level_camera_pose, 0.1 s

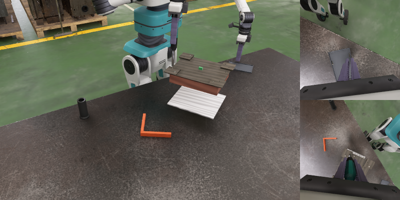R 102 466 1077, -3 100 1, 23 0 97, 27. L 546 764 1472, 0 100 1, 46 -1 89, 7. Base. Camera 802, 0 59 81, 100 0 0
R526617519497600501523500597027 L637691618500600501546499589007 B500500500

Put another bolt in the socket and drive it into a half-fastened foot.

R526617519497600501523500597000 L637691618500600501546499589009
